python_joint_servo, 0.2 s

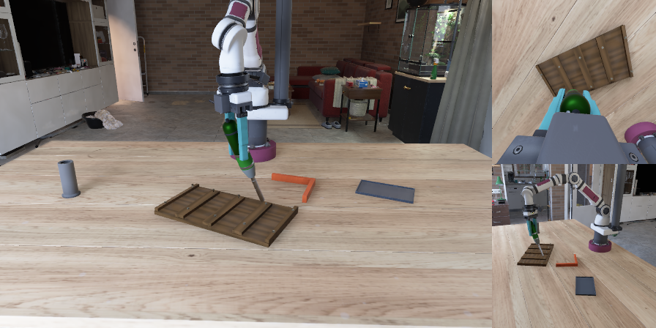R joints 5 43 69 -21 84 25, 484 -27 168, -4 6 -100, -82 -57 0, 35. Camera 1231 17 410, -94 -3 -34, -3 100 0
arm.servo_j([0.083, 0.749, 1.212, -0.362, 1.460, 0.437])
arm.gripper.move(0.035)

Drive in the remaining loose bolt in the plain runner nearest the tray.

arm.servo_j([0.055, 0.670, 1.300, -0.405, 1.403, 0.509])
arm.gripper.move(0.026)
